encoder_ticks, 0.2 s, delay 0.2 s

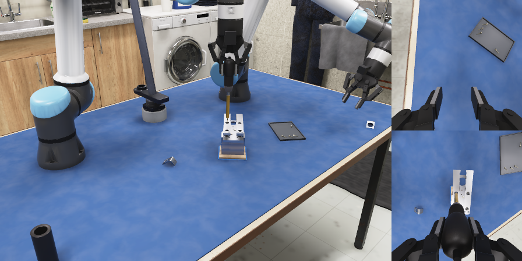R joints 40 7 92 99 90 -95, 383 30 286, 0 0 -100, 71 71 1, 35. L joints -27 21 98 95 71 60, 600 456 127, -18 -46 -87, -98 2 19, 44. Camera 1120 -760 592, -68 59 -44, 66 75 -1
2507,2124,3095,3173,3072,971,35,1741,2283,3160,3131,2854,2736,44

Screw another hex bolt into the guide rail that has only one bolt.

2507,2124,3094,3172,3072,971,25,1733,2276,3193,3289,2946,2857,44
